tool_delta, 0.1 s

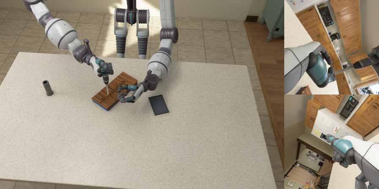R -114 991 986, 100 -2 -8, -8 2 -100, 0, tips 85 117 98, 32 44 79, 7 42 72. L -136 1194 984, -98 -18 -7, -6 -7 100, 1, tips 24 -43 133, 27 -74 135, 8 -54 92. Base. Camera 1376, 1 77 63, 100 -1 0

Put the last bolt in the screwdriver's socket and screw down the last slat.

R461493492511499501500t499501500i500502497m500504497 L499500499500500500501t500500500i500501500m500500500 B500500500
